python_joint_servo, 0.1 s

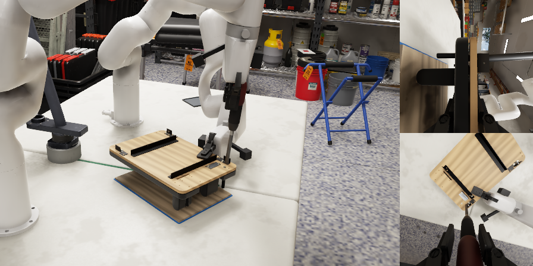R joints 3 16 33 90 -6 80 -161, 511 -51 283, -7 -1 -100, -30 95 2, 41. L joints 8 40 7 122 94 83 -73, 448 -19 83, -13 -99 -2, -1 -2 100, 24. Camera 670 -1010 610, -22 89 -40, 96 26 5
right.servo_j([0.054, 0.274, 0.571, 1.574, -0.112, 1.402, -2.812])
right.gripper.move(0.041)
left.servo_j([0.146, 0.696, 0.115, 2.127, 1.641, 1.446, -1.266])
left.gripper.move(0.024)

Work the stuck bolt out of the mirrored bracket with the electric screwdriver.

right.servo_j([0.093, 0.298, 0.534, 1.535, -0.116, 1.418, -2.514])
right.gripper.move(0.049)
left.servo_j([0.161, 0.686, 0.115, 2.137, 1.644, 1.413, -1.259])
left.gripper.move(0.000)
